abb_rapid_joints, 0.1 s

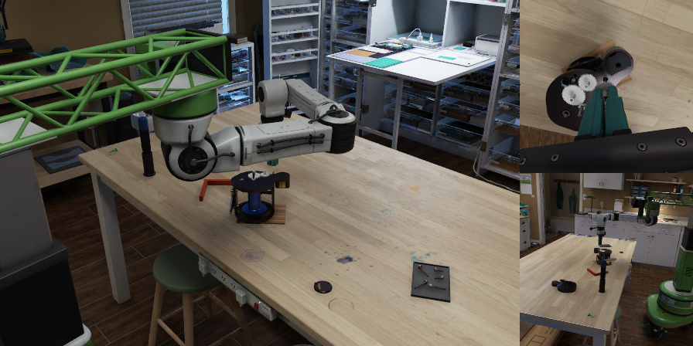R joints 30 87 -88 97 -93 92 45, 777 158 188, 0 0 -100, 36 -93 0, 7. Torso joints 379. Base. Camera -340 -873 896, 64 63 -44, 69 -72 -2
MoveAbsJ [30.4,87.1,-88.2,96.7,-92.8,91.9,45.2], vmax, fine, tool0;
g_MoveTo 6.9;
Set_torso [379.2];
Set_base [0.0,0.0,0.0];

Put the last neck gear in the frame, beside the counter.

MoveAbsJ [30.5,86.0,-89.4,96.8,-94.0,90.8,43.2], vmax, fine, tool0;
g_MoveTo 4.4;
